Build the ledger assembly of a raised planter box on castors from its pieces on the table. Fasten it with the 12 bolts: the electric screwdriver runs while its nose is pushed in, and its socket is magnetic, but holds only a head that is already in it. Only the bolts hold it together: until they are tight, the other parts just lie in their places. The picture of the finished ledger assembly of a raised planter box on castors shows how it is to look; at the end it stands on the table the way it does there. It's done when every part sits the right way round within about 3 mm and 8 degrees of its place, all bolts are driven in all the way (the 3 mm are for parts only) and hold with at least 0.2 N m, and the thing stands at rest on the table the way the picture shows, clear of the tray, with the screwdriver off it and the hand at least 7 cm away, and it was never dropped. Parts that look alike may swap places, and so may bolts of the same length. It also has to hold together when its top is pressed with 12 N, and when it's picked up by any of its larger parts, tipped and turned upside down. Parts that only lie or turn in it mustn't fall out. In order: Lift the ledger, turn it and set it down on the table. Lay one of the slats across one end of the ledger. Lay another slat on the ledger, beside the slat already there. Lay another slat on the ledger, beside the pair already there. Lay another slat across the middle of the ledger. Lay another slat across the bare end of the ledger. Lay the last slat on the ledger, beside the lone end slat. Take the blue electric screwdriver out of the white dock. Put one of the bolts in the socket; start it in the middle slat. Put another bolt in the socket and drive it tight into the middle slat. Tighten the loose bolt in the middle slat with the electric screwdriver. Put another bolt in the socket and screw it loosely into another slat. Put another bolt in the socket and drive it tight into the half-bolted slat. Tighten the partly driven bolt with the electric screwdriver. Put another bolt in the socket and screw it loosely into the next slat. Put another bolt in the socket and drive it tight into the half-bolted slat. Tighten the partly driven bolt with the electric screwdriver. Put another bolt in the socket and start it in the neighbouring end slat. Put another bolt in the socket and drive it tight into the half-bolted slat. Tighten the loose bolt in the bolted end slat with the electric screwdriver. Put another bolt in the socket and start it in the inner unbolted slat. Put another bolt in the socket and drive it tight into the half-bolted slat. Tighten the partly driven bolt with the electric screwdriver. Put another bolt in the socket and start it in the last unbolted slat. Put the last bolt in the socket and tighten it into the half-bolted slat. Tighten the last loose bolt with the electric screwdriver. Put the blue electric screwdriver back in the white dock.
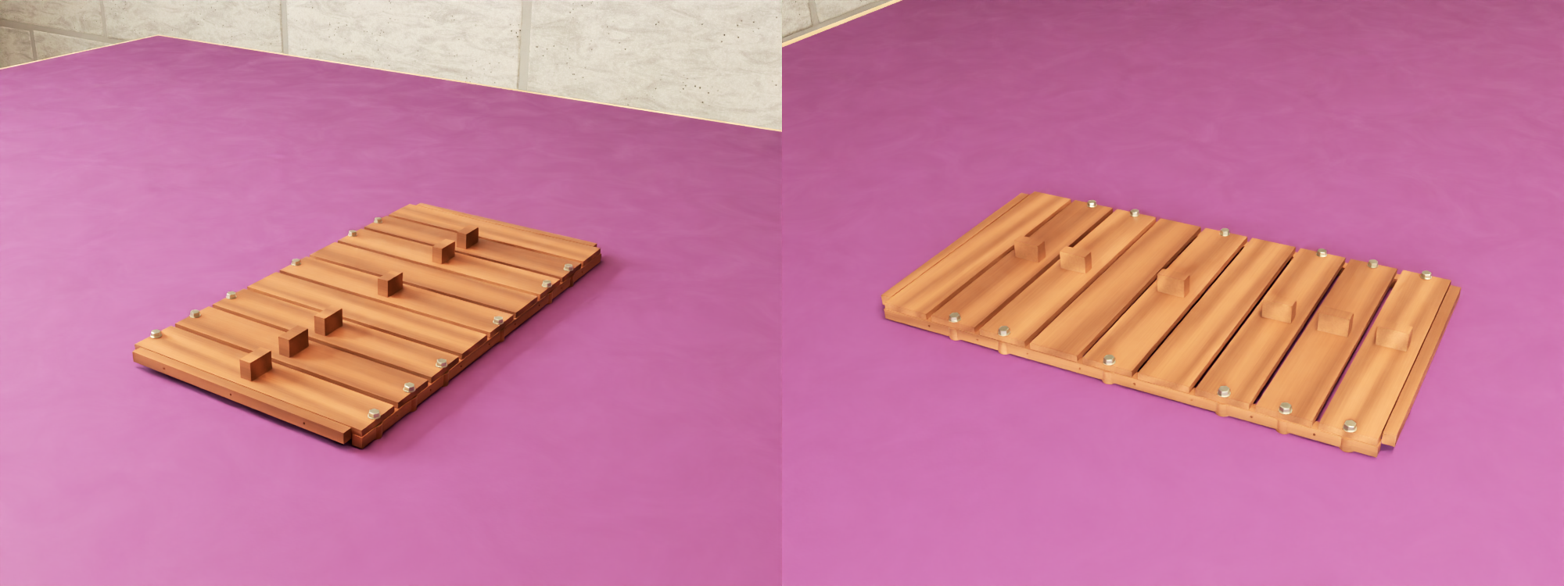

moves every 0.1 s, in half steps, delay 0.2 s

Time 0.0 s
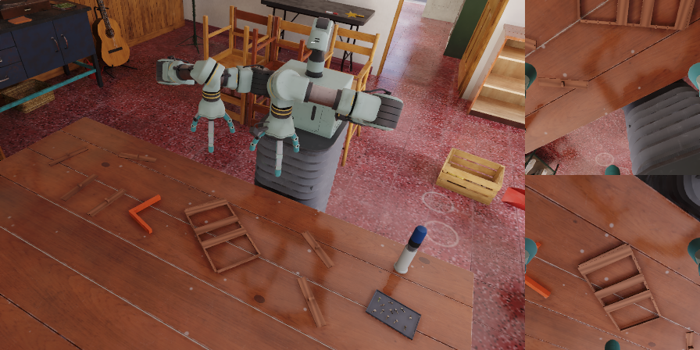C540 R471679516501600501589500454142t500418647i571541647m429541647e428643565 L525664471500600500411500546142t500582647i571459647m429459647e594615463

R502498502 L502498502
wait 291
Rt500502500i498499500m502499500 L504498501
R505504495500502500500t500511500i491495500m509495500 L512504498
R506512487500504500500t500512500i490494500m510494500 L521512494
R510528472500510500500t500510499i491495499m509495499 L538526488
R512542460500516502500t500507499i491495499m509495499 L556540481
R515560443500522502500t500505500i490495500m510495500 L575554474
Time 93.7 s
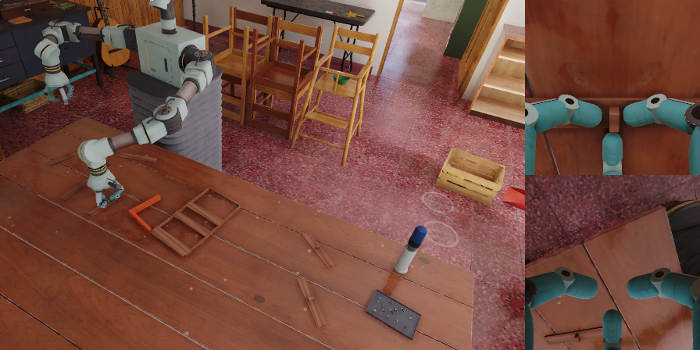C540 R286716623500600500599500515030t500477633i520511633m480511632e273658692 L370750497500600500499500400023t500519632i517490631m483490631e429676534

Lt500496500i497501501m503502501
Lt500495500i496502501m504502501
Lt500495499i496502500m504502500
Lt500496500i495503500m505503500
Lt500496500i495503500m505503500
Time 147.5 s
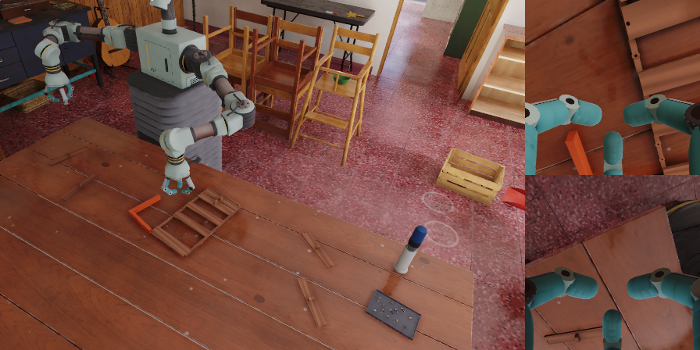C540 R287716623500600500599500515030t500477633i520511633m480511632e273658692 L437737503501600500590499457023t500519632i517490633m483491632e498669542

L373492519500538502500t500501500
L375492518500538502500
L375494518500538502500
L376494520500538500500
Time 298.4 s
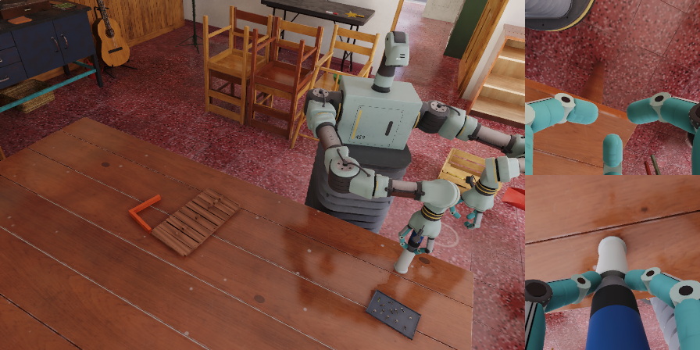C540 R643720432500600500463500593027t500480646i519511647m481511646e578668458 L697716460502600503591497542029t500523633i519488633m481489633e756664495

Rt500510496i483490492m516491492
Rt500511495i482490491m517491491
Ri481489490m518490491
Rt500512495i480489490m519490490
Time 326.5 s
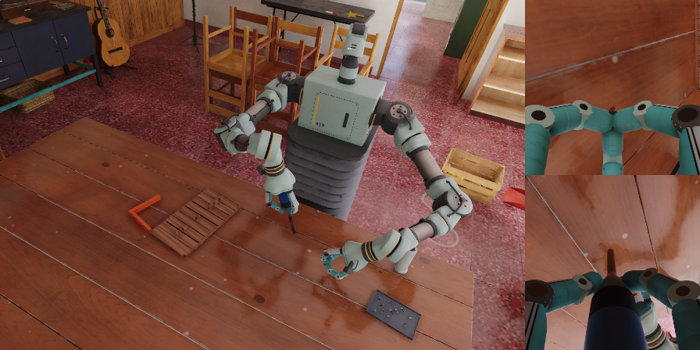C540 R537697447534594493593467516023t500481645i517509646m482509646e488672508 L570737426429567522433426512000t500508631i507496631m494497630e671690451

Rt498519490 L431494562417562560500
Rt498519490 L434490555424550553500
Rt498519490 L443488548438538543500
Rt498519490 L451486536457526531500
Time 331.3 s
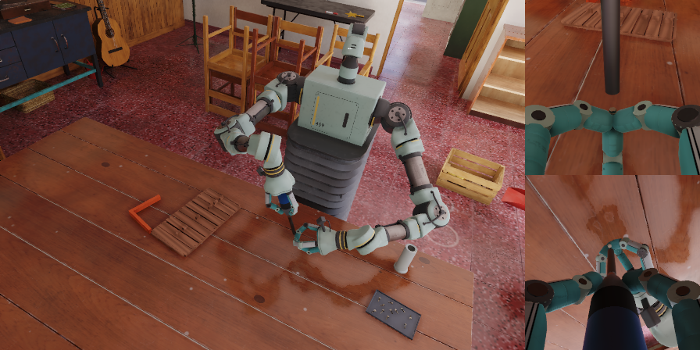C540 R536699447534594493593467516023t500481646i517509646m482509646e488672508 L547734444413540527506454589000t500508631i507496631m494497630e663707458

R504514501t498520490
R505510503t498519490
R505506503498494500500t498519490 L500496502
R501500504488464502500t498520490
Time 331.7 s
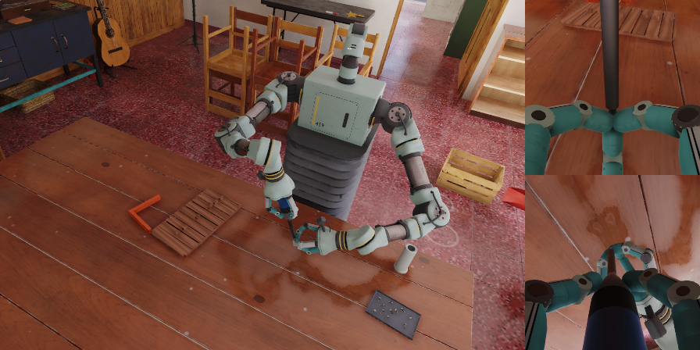C540 R537703447534594493593467516023t500481646i517509646m482509646e489675509 L547734444413540527506454589000t500508631i507496631m494497630e663707458

R500498502477428506500t498520490i472485481m530486481
R498496500467402509500t498520490 Li497502498
R500496500467404509500t498520490
R500494502486464502500t498520490e502494498
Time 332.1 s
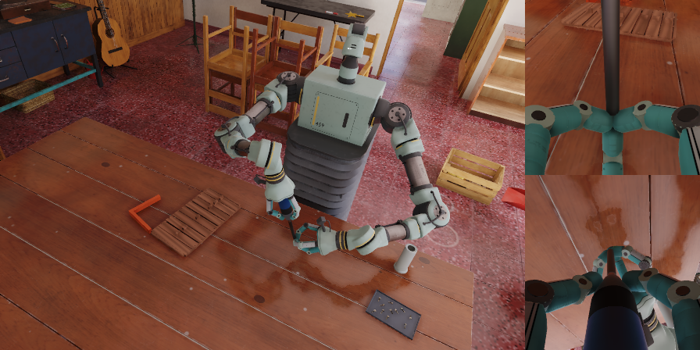C540 R537704446534594494587471541023t500481646i517509646m482509646e488675509 L547734444413540527506454589000t500508631i507496631m494496630e663707457

R501494506510534496500t498520490 Lt500498499m502501499
R499496506529588491500t498520490
R499496506537606490500t498520490
R499496504539610490500t498520490
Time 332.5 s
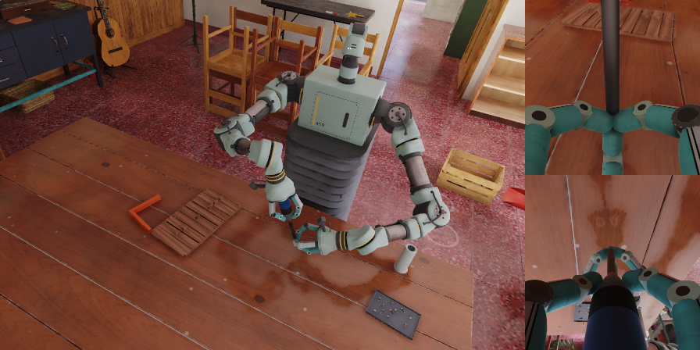C540 R538704446534594494580475555023t500481646i517509646m482509646e488672509 L547734444413540527507454589000t500508631i507496631m494497630e663707458

R501496504537608490500t498520490
R501496504533600491500t498520490e502512500
R501496506525578494500t498520490
R499496506506518499500t498520490m529486482
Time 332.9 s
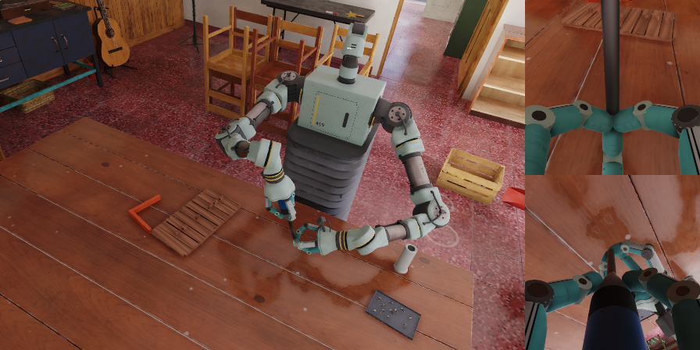C540 R537704447535593493593464490023t500481646i517509646m482509646e489677509 L547734444413540527506454589000t500508631i507496631m494496630e663707458

R498496502485456505500t498520490
R498496500469408507500t498520490m529486481
R498496500467400507500t498520490i472486481m530486481
R498496502479436506500t498520490
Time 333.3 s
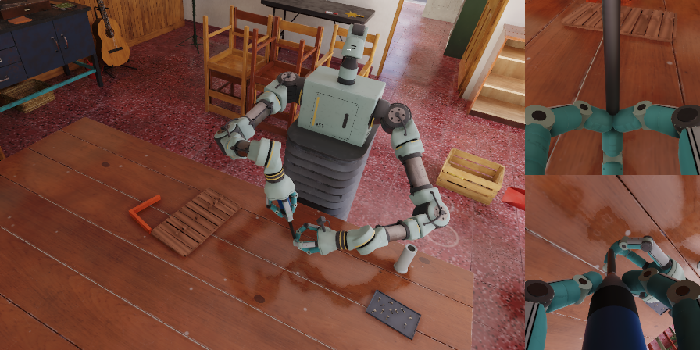C540 R537704447535593492592464483023t500481646i517509646m482509646e488677509 L547734444413540527506454589000t500508631i507496631m494496630e663707457

R501494504494482503500t498520489
R501496504502508500500t498520490m529486482
R501494504504510499500t498520490
Rt498520490
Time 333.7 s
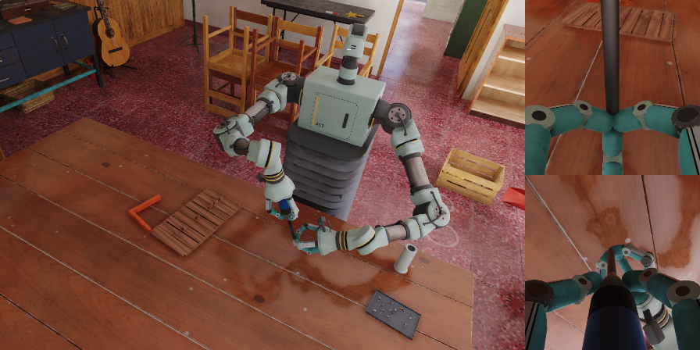C540 R537704447534594493593467518023t500481646i517509646m482509646e487673509 L547734444413540527506454589000t500508631i507496631m494496630e663707457

R499496504t498520489m529486481
Rt498520489
Rt498520489
Rt498520490m529486482
Rt498520490
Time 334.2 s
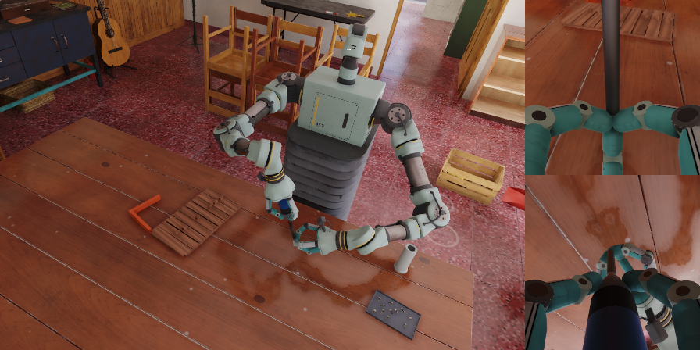C540 R537704447535594493593467515023t500481646i517509646m482509646e487673509 L547734444413540527506454589000t500508631i507496631m494496630e663707457

Rt498520490
Rt498520490
Rt498520490
Rt498520490
Rt498520489
Rt498520489
Rt498520489
Rt498520490
Rt498520490
Rt498520490
Rt498520490
Rt498520489
Rt498520489
Rt498520489
Rt498520489
Rt498520490
Rt498520490 Li498501499m501501500
Rt498520490 Lt500499500i499500500m501500500
Rt498520489 Lt500501500i501499500m499499500
Rt498520489 Lt500503500i502499500m498499500
Rt498520489 Lt500503500i503498500m497499501
Rt498520489 Lt500503500m497499501
Rt498520489 Li502499500m498499501
Rt498520490
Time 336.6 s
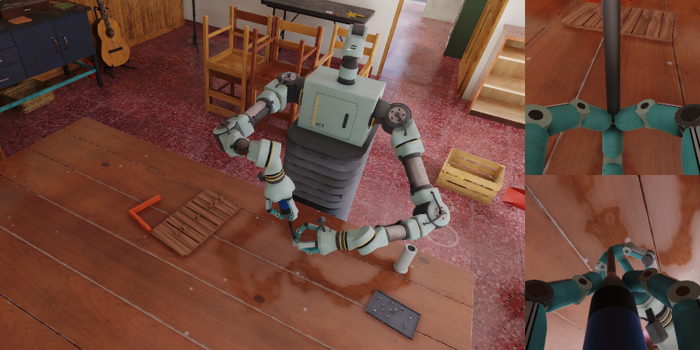C540 R537704447535594494593467515023t500481646i517509646m482509646e487673509 L547734444413540527506454589005t500511632i509495632m491495631e663707457

Rt498520490 Lt500502500i502499500m498499500
Rt498520490 L499498504
Rt498520489 Lm499499500
R500494502t498520489 Lm499499501
R498490502t498520489 L502496502t500500501m499499501
R494482503t498520489 L508492501i501500501
R493476505t498520489 L514490498
R493474505t498520489 L516488497
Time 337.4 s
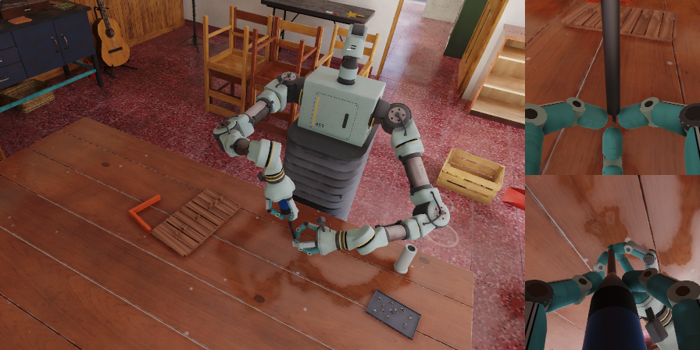C540 R537704447535594494593467515023t500481646i517509646m482509646e487673509 L547734444413540527506454589012t500514632i512493632m488493632e663707457

R495480505t498520489 L514490498
R497486505t498520489 L510492500
Rt498520489 L504496501
Rt498520489
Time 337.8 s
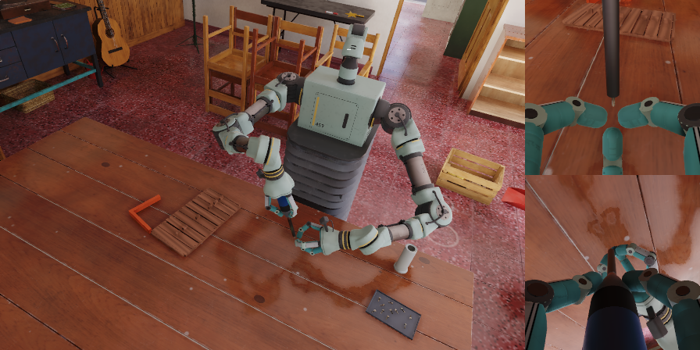C540 R536701447535594493593467515023t500481646i517509646m482509646e487671509 L550733443413540527506454589012t500514633i513493633m488493632e665706457

Rt498520489
Rt498520489
Rt498520489
Rt498520489
Rt498520489
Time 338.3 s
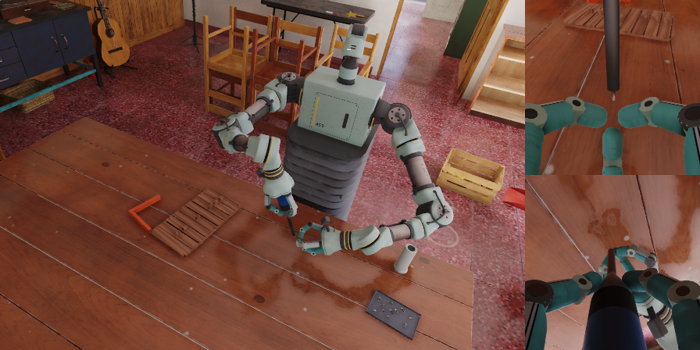C540 R536700447535594494593467515023t500481646i517509646m482509646e486670509 L550732443413540527506454589012t500514633i513493633m488493632e665706457

Rt498520489
Rt498520489
Rt498520489
Rt498520489
Rt498520489
Rt498520489
Rt498520489
Rt498520489
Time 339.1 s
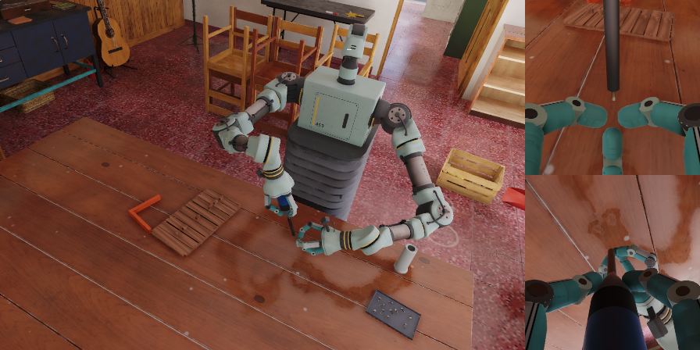C540 R536700447535594494593467515023t500481646i517509646m482509646e486670509 L550732443413540527506454589012t500514633i513493633m488493632e665706457

Rt498520489
Rt498520489
Rt498520489
Rt498520489
Rt498520489
Rt498520489
Rt498520489
Rt498520489m530487481
Rt498520489
Rt498520490m529487482
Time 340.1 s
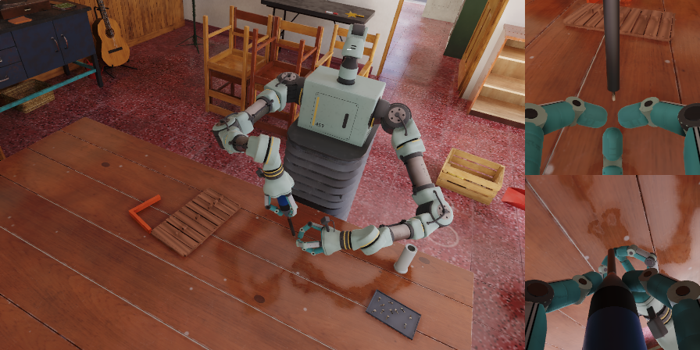C540 R536700447535594494593467515023t500481646i517509646m482509646e486670509 L550732443413540527506454589012t500514633i513493633m488493632e665706457

Rt498520490
Rt498520489
Rt498520489m529486481
Rt498520489
Rt498520489
Rt498520490
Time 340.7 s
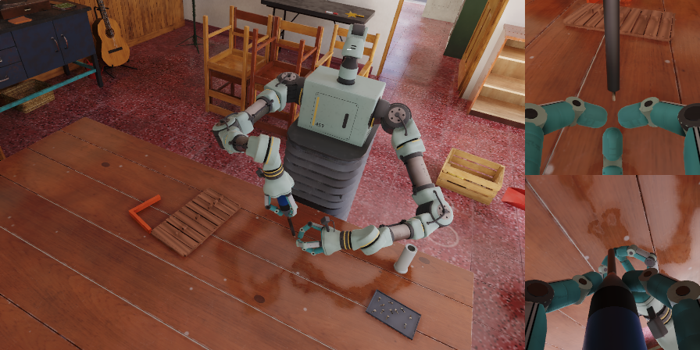C540 R536700447535594494593467515023t500481646i517509646m482509646e486670509 L550732443413540527506454589012t500514633i513493633m488493632e665706457

Rt498520490
Rt498520490
Rt498520490
Rt498520489
Rt498520489
Rt498520489
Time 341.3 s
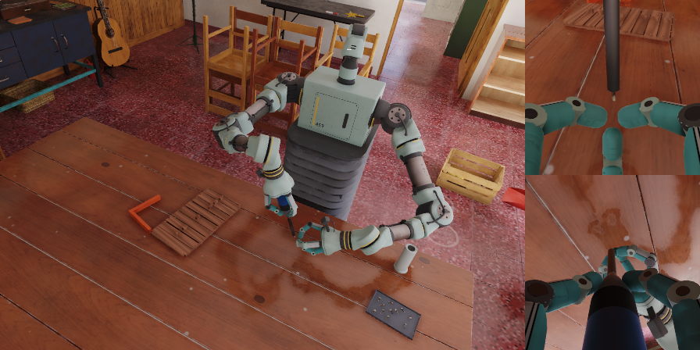C540 R536700447535594494593467515023t500481646i517509646m482509646e486670509 L550732443413540527506454589012t500514633i513493633m488493632e665706457

Rt498520489
Rt498520490
Rt498520490
Rt498520490
Rt498520489
Rt498520489
Rt498520489
Rt498520489
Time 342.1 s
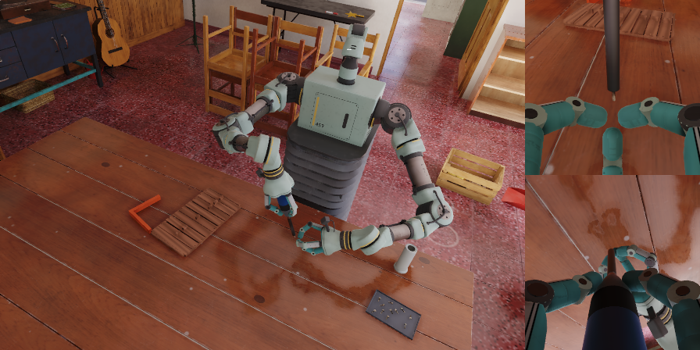C540 R536700447535594494593467515023t500481646i517509646m482509646e486670509 L550732443413540527506454589012t500514633i513493633m488493632e665706457

Rt498520490
Rt498520490
Rt498520490
Rt498520489
Rt498520489
Rt498520489
Rt498520489
Rt498520490
Rt498520490
Rt498520490
Rt498520489
Rt498520489
Rt498520489
Rt498520489
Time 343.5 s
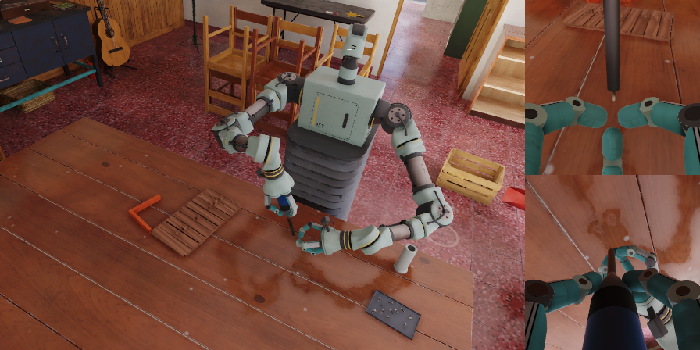C540 R536700447535594494593467515023t500481646i517509646m482509646e486670509 L550732443413540527506454589012t500514633i513493633m488493632e665706457

Rt498520490
Rt498520490
Rt498520490
Rt498520490
Rt498520489
Rt498520489
Rt498520489
Rt498520489
Rt498520490
Rt498520490
Rt498520490
Rt498520489
Rt498520489
Rt498520489
Rt498520489
Rt498520490
Rt498520490
Rt498520490
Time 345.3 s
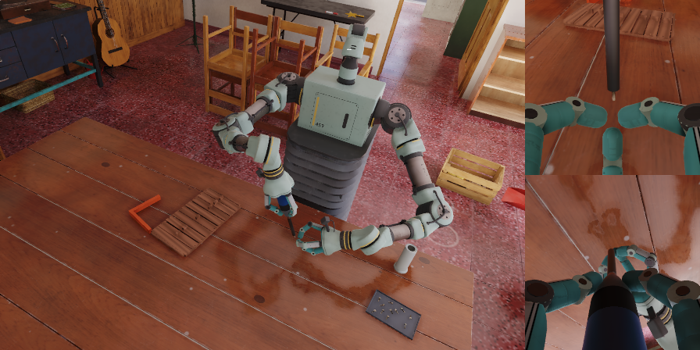C540 R536700447535594494593467515023t500481646i517509646m482509646e486670509 L550732443413540527506454589012t500514633i513493633m488493632e665706457

Rt498520489
Rt498520489
Rt498520489
Rt498520489
Rt498520490
Rt498520490
Rt498520490
Rt498520489
Rt498520489
Rt498520489
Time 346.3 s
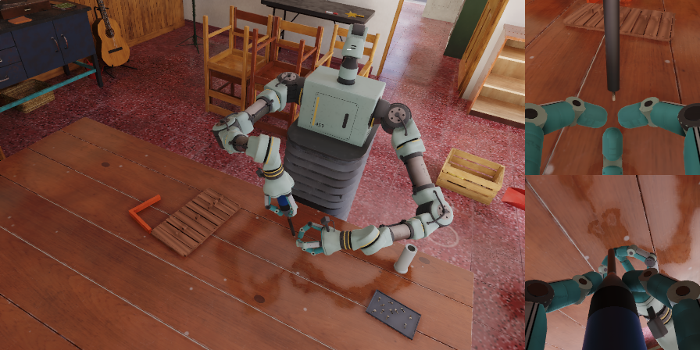C540 R536700447535594494593467515023t500481646i517509646m482509646e486670509 L550732443413540527506454589012t500514633i513493633m488493632e665706457

Rt498520489
Rt498520490
Rt498520490
Rt498520490
Rt498520489
Rt498520489
Rt498520489
Rt498520489
Rt498520490i472486482
Rt498520490
Rt498520490
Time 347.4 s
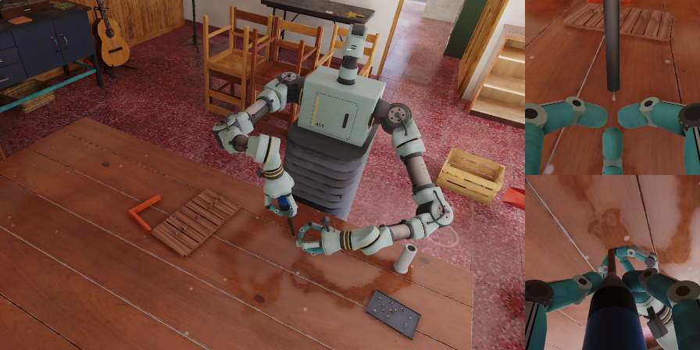C540 R536700447535594494593467515023t500481646i517509646m482509646e486670509 L550732443413540527506454589012t500514633i513493633m488493632e665706457

Rt498520489
Rt498520489
Rt498520489
Rt498520489
Rt498520490
Rt498520490
Rt498520490
R497496505t498520489 L502496502502500498500
R491496506498496502500t498520489 L508496497511496492500
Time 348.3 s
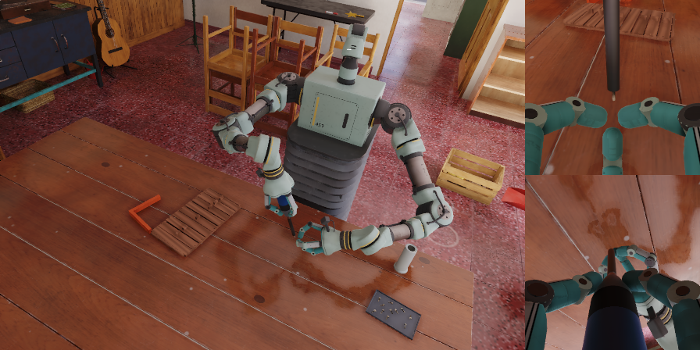C540 R536700447535594494593467515023t500481646i517509646m482509646e486670509 L550732443413540527506454589012t500514633i513493633m488493632e665706457

R479498509497490505500t498520489 L516498489522488486500
R464500514493480507500t498520489 L529498479540476475500
R449504521492470511500t498520490 L541498467557466462500
R434506527490462514500t498520490 L555498454573452451500
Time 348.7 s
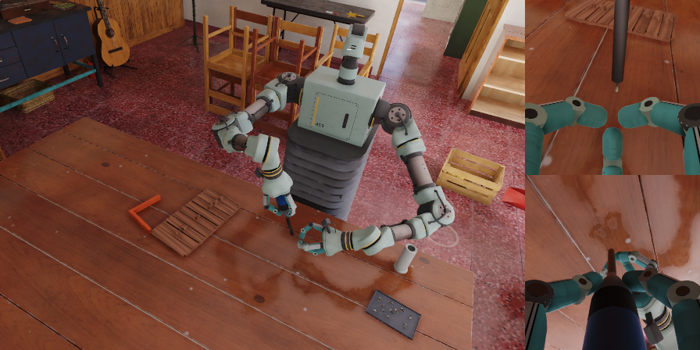C540 R534701447533594494593468519023t500481646i517509646m482509646e486670510 L552733442414543527501447585012t500514633i513493633m488493632e666705457

R424506531490456516500t498520489 L565500449584442444500
R418508532490452516500t498520489 L570502444588432441500
R416508530493450517500t498520489 L572500444586428441500
R416508530493450517500t498520489 L570502444584422442500
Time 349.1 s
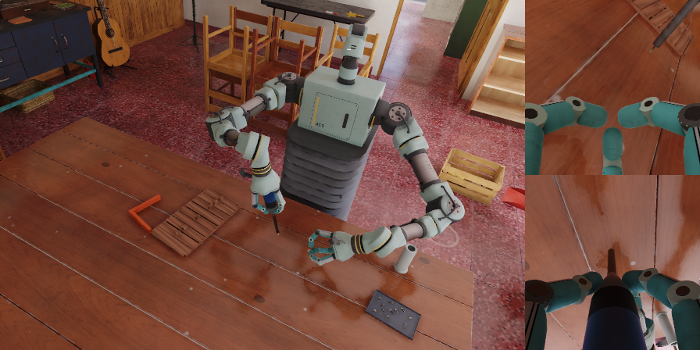C540 R523702451527596495588477541023t500481646i517509646m482509646e480667515 L562734434420555525462422550012t500514633i513493633m488493632e670698454

R414508530495452517500t498520490 L571500442580418444500
R416506530495452517500t498520490 L570502442576414445500
R416508532497450517500t498520490 L570500442572410446500
R418506530497450517500t498520490 L568502442568406446500
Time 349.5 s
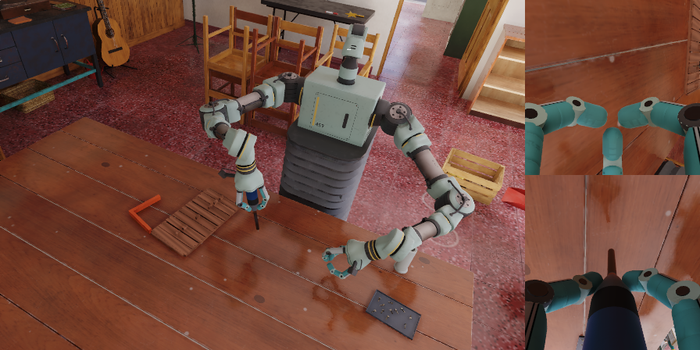C540 R508705456519598498574487566023t500481646i517509646m482509646e473662521 L574735423431569521428432485012t500514633i513493633m488493632e673689451

R416508530499450516500t498520490 L568502442564402447500
R416508530498450514500t498520490m529486482 L568502444561398449500
R418510530500450514500t498520490 L570500444555396450500
R426510528500454514500t498520490 L570502446551394453500
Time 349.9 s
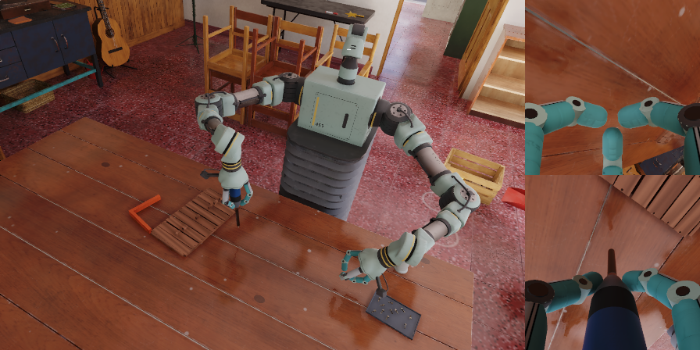C540 R493707461509600500552495585023t500481646i517509646m482509646e468657527 L587736413444581517439474425012t500514633i513493633m488493632e673682449

R435512525502460512500t498520489 L570502444545390454500
R453514520502470510500t498520489 L568500444541388455500
R468518513501480506500t498520489 L568500442535386456500
R483520509501488504500t498519489 L566500443532384458500
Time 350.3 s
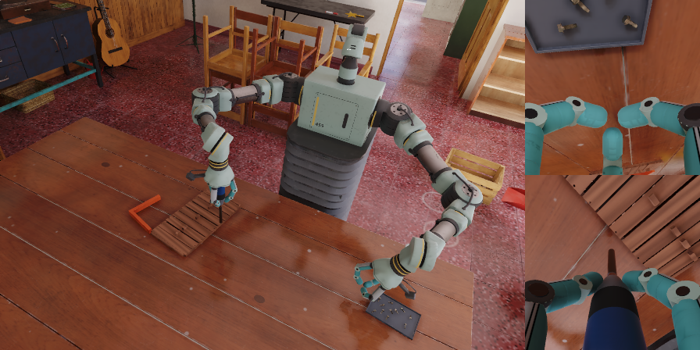C540 R481710465502600502528498596023t500481646i517509646m482509646e464654533 L599737402459590512495511401012t500514633i513493633m488493632e672677447

R493518505t498519490 L568500442526382459500
R499514504t498519490 L568500444520380462500
R501508504t498519490 L568502444514380463500
Rt498519490 L568506444509380466500
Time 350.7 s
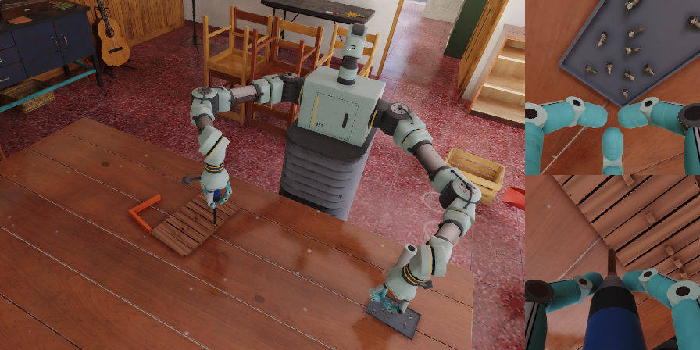C540 R477714466499600503521498598023t500481645i517509646m482509646e463655534 L611738392476597508563522425012t500514633i513493633m488493632e668673445

Rt498519490 L563508449505386469500
Rt498519490 L554512457500404474500
Rt498519490 L541514469499426480500
Rt498519490 L527514481498452486500
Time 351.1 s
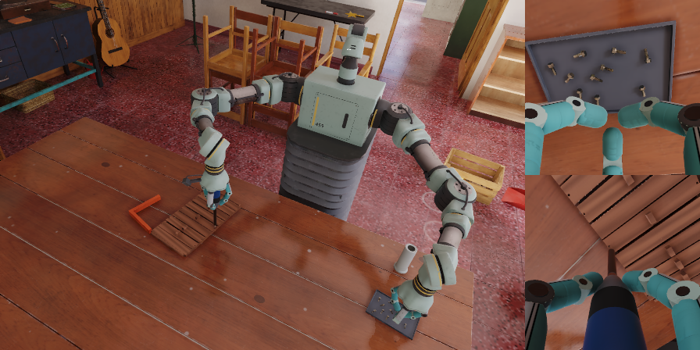C540 R477715466499600503521498598023t500481645i517509646m482509646e463656535 L623739382492600502599508485012t500514633i513493633m488493632e662672443

Rt498519490 L515512491499472492500
Rt498519490 L506506499
Rt498519490
Rt498519490
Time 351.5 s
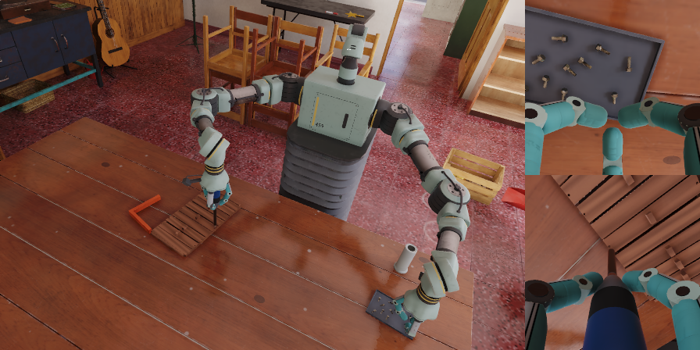C540 R477715466499600503521498598022t500481645i517509646m482509646e463656535 L628742378500600501599500514012t500514633i513493633m488493632e657673442

Rt498519490
R500496502t498519490
Rt498519490
Rt498519490
Rt498519490
Rt498519490
Rt498519490
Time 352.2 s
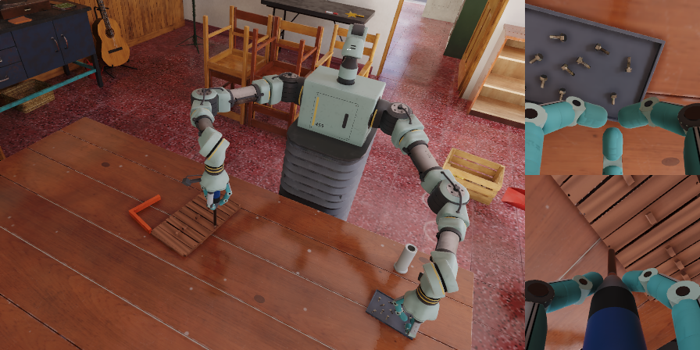C540 R477715466499600503521498598022t500481645i517509646m482509646e463656535 L628743378500600500599500515012t500514633i513493633m488493632e657673442

Rt498519490
Rt498519490
Rt498519490
Rt498519490
Rt498519490
Rt498519490
Rt498519490
Rt498519490
Rt498519489m530487481
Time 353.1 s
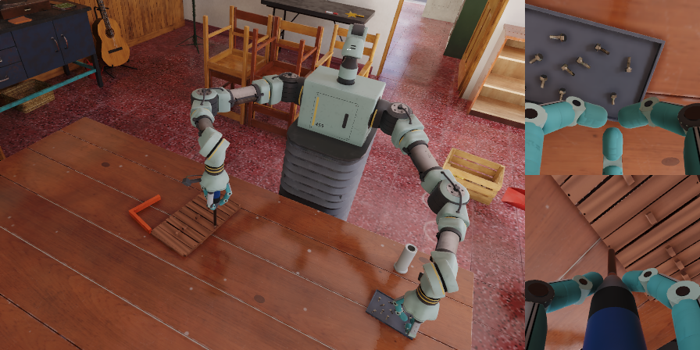C540 R477715466499600503521498598022t500481645i517509646m482509646e463656534 L628743378500600500599500515012t500514633i513493633m488493632e657673442

Rt498519489
Rt498519490
Rt498519490
Rt498519490
Rt498519490m529486482
Rt498519490
Rt498519490m529486481
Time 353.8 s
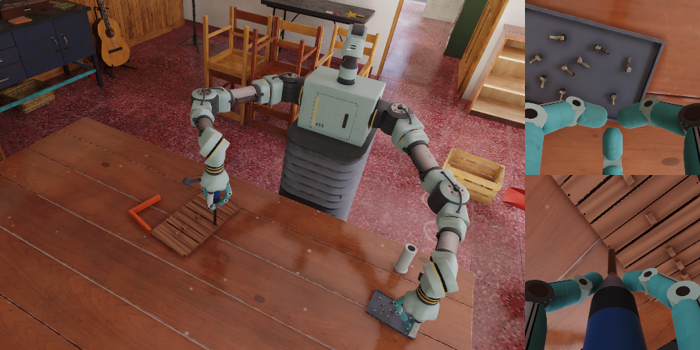C540 R477715466499600503521498598022t500481645i517509646m482509646e463656534 L628743378500600500599500515012t500514633i513493633m488493632e657673442

Rt498519490
Rt498519490
Rt498519490
Rt498519490
Rt498519490
Rt498519490
Rt498519490
Rt498519490
Rt498519490
Rt498519490
Rt498519490
Rt498519490
Rt498519490
Rt498519490
Rt498519490
Rt498519490
